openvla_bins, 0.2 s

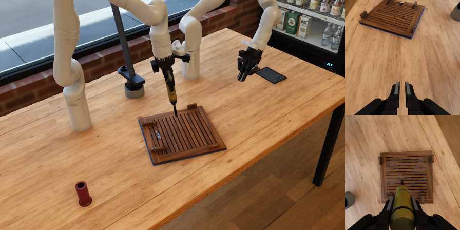R -10 -122 1401, 16 73 66, 24 62 -75, 33. L 339 -188 1715, -40 88 26, -60 -47 64, 11. Camera 1770, -4 -79 -61

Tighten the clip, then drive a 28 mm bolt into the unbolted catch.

104 148 124 118 122 137 69 148 115 153 139 138 117 33
